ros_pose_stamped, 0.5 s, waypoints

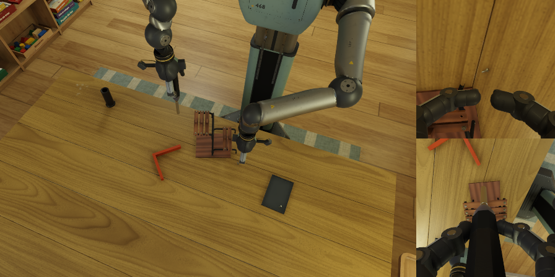R 510 -239 376, -5 8 -100, -94 -35 1, 22, tips 0 -22 144, 23 77 145, 0 17 145, -23 78 145. L 505 43 88, -1 0 -100, 98 18 -1, 9, tips 0 14 129, 23 -102 129, 0 -12 130, -23 -103 129. Base. Camera 1106 123 1143, -50 -20 -85, -37 93 0
right_pose: {position: {x: 0.5096, y: -0.2395, z: 0.3763}, orientation: {x: -0.822, y: 0.568, z: 0.044, w: 0.021}}
right_gripper: {position: 0.0215}
right_thumb: {thumb_x: 0.0000, thumb_y: -0.0218, thumb_z: 0.1445}
right_index: {index_x: 0.0230, index_y: 0.0771, index_z: 0.1452}
right_middle: {middle_x: 0.0000, middle_y: 0.0175, middle_z: 0.1450}
right_ring: {ring_x: -0.0230, ring_y: 0.0775, ring_z: 0.1450}
left_pose: {position: {x: 0.5050, y: 0.0426, z: 0.0881}, orientation: {x: -0.640, y: -0.769, z: 0.003, w: 0.002}}
left_gripper: {position: 0.0089}
left_thumb: {thumb_x: 0.0000, thumb_y: 0.0141, thumb_z: 0.1286}
left_index: {index_x: 0.0230, index_y: -0.1024, index_z: 0.1293}
left_middle: {middle_x: 0.0000, middle_y: -0.0125, middle_z: 0.1304}
left_ring: {ring_x: -0.0230, ring_y: -0.1027, ring_z: 0.1290}
base: {forward: 0.0000, left: 0.0000, turn_left: 0.000}

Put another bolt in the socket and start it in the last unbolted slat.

right_pose: {position: {x: 0.5094, y: -0.2394, z: 0.3773}, orientation: {x: -0.822, y: 0.568, z: 0.044, w: 0.021}}
right_gripper: {position: 0.0067}
right_thumb: {thumb_x: 0.0000, thumb_y: -0.0024, thumb_z: 0.1372}
right_middle: {middle_x: 0.0000, middle_y: -0.0133, middle_z: 0.1281}
right_ring: {ring_x: -0.0230, ring_y: 0.0781, ring_z: 0.1453}
left_pose: {position: {x: 0.5140, y: 0.0591, z: 0.0920}, orientation: {x: -0.408, y: -0.913, z: -0.001, w: 0.002}}
left_gripper: {position: 0.0094}
left_thumb: {thumb_x: 0.0000, thumb_y: 0.0146, thumb_z: 0.1287}
left_index: {index_x: 0.0230, index_y: -0.1015, index_z: 0.1297}
left_middle: {middle_x: 0.0000, middle_y: -0.0126, middle_z: 0.1303}
left_ring: {ring_x: -0.0230, ring_y: -0.1029, ring_z: 0.1294}
base: {forward: 0.0001, left: -0.0001, turn_left: 0.000}
